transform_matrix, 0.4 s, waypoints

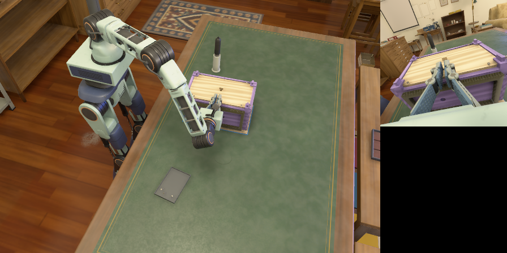R 528 12 946, -5 98 -18, 100 6 0, 6. Base. Camera 738 -1001 2000, -20 60 -77, 95 31 -1
matrix: -0.011 0.998 -0.055 0.528 0.180 0.056 0.982 0.012 0.984 0.001 -0.181 0.946; gripper: 0.006
base: 0.000 0.000 0.000

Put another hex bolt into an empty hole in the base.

matrix: -0.010 0.999 -0.047 0.528 0.184 0.048 0.982 0.012 0.983 0.001 -0.184 0.944; gripper: 0.000
